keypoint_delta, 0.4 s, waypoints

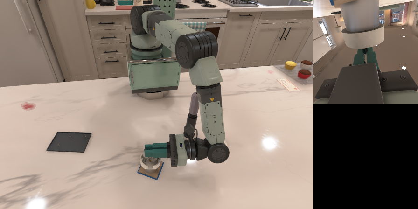R -18 499 365, -100 4 -2, 2 4 -100, 10. Camera 596, 1 63 77, 100 -2 0

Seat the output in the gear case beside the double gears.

R502510501500501489499500509
